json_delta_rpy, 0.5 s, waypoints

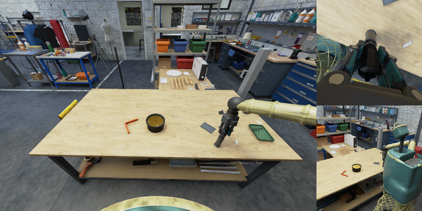R 658 -452 161, -13 -1 -99, 16 -99 -1, 34. Base. Camera 137 1 797, 79 2 -61, 3 -100 0

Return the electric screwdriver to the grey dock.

{"arm": {"position": {"x": -1.1, "y": 0.0, "z": 0.7}, "rotation": {"roll": -0.3, "pitch": 0.4, "yaw": 0.0}, "grip": 0.46}}
